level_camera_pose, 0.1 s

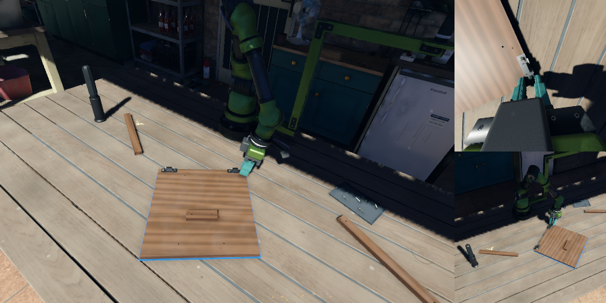R 104 565 621, -22 97 6, 17 -2 99, 20. Camera 593, 5 62 78, 100 -8 0
R526641405478597506517498599020

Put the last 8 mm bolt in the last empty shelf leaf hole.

R526640405478597506517498599021
